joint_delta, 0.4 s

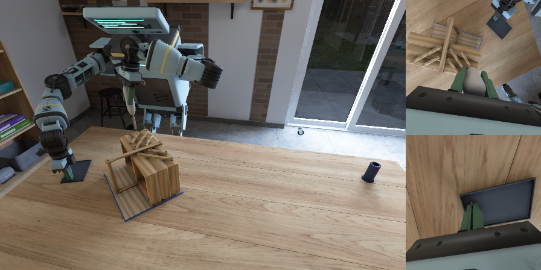R joints 105 17 -107 52 -85 69 -76, 628 -176 776, 0 0 -100, -93 -37 0, 2. L joints 119 32 -69 110 93 -99 38, 465 90 1103, 18 -16 -97, -65 -76 0, 33. Torso joints 426. Base. Camera 1211 565 1468, -82 -18 -54, -21 98 0

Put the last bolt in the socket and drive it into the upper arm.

R514508503518501511508503 L501500501499501499500467 B500500500
